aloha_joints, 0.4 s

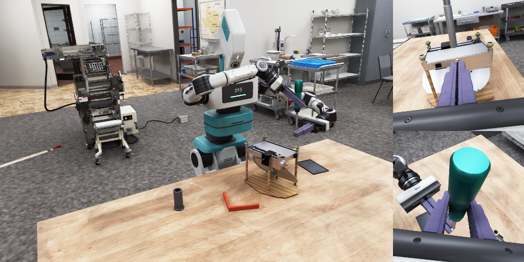R joints 111 17 -83 104 -104 62 51, 494 124 373, 55 54 -64, 71 -71 1, 31. L joints 47 59 -54 93 -30 57 -86, 481 120 214, 9 -98 -16, -100 -9 0, 2. Torso joints 316. Base. Camera 1533 -942 768, -85 41 -34, 45 89 -5
[0.820, 1.030, -0.947, 1.631, -0.531, 0.997, -1.499, 0.01, 1.946, 0.300, -1.456, 1.811, -1.815, 1.089, 0.895, 0.24, 0.316, 0.000, 0.000, 0.000]

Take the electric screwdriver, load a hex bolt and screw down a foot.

[0.820, 1.030, -0.947, 1.632, -0.531, 0.997, -1.500, 0.00, 1.923, 0.310, -1.474, 1.845, -1.853, 1.079, 0.922, 0.00, 0.316, 0.000, 0.000, 0.000]
